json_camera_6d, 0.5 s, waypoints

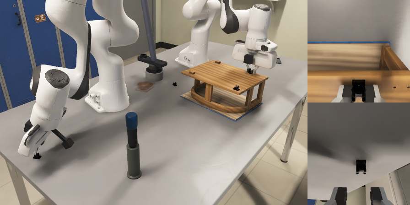R -391 143 929, -41 76 50, -19 47 -86, 28. L 451 -150 1273, 0 88 48, 68 35 -65, 14. Camera 620, 0 -88 -47
{"right": {"position": [-0.391, 0.143, 0.929], "rotation": [0.893, 0.447, 0.050, -0.186, 0.467, -0.864], "gripper": 0.028}, "left": {"position": [0.451, -0.150, 1.273], "rotation": [0.736, -0.325, 0.594, 0.677, 0.348, -0.648], "gripper": 0.014}}

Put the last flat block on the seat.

{"right": {"position": [-0.391, 0.143, 0.929], "rotation": [0.893, 0.447, 0.050, -0.186, 0.467, -0.865], "gripper": 0.028}, "left": {"position": [0.453, -0.163, 1.262], "rotation": [0.674, -0.353, 0.649, 0.739, 0.318, -0.594], "gripper": 0.000}}
